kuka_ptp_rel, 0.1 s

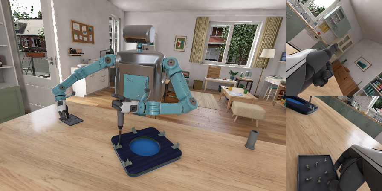R joints 13 66 -21 94 98 -46 -31, 439 -368 17, -11 24 -96, 86 51 3, 0, tips 18 36 106, 18 58 107, 6 44 74. L joints 41 33 -44 99 118 -12 20, 556 26 260, -1 -99 10, -100 1 -5, 0, tips 66 -95 79, 22 -33 68, 5 -29 63. Torso joints 268. Base. Camera 1108 356 497, -91 -27 -30, -31 95 7

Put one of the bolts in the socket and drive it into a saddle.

L: PTP_REL {A1 -0.41, A2 -0.33, A3 0.43, A4 -0.25, A5 0.03, A6 -0.37, A7 -0.49}
